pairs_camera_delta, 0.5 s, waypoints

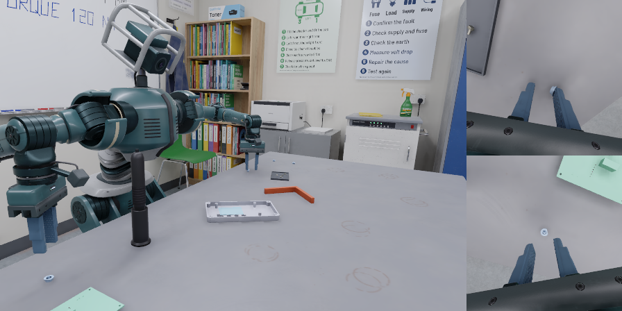R -358 164 590, -2 98 22, 5 22 -97, 30. L 84 54 1421, -2 98 21, -100 -3 1, 31. Base. Camera 379, 2 -98 -22

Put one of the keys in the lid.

R: position x=+0 y=+0 z=+0 | L: position x=-7 y=-1 z=+0 rotation rx=+0.0 ry=+0.0 rz=-0.1 | base forward=+0 left=+0 turn_left=+0.0
